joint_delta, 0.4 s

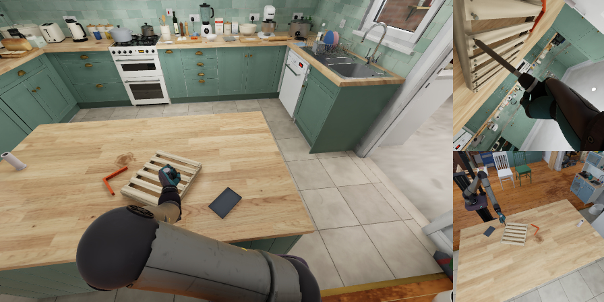R joints -78 53 -34 111 54 -48 -93, 541 288 199, 85 -51 -10, 49 86 -14, 0, tips 35 64 102, 20 38 67, 5 37 67, -9 33 62, -22 32 60. Torso joints 679. Base. Camera 22 146 807, 70 -9 -71, -13 -99 0

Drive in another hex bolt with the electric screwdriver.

R503505503498498499505500t500501500i500508491m500510492r499510491l500510489 B500500500
